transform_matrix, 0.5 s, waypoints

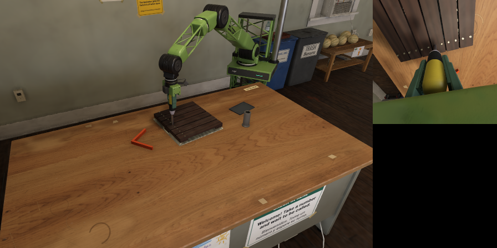R 1078 -142 165, 0 -1 -100, 51 86 -1, 33. Base. Camera 2145 478 876, -74 -37 -56, -44 90 -1
matrix: -0.859 0.512 -0.001 1.078 0.512 0.859 -0.006 -0.142 -0.003 -0.006 -1.000 0.165; gripper: 0.033
base: 0.000 0.000 0.000

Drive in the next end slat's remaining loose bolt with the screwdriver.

matrix: -0.858 0.513 -0.003 1.078 0.513 0.858 -0.005 -0.141 0.000 -0.006 -1.000 0.161; gripper: 0.000
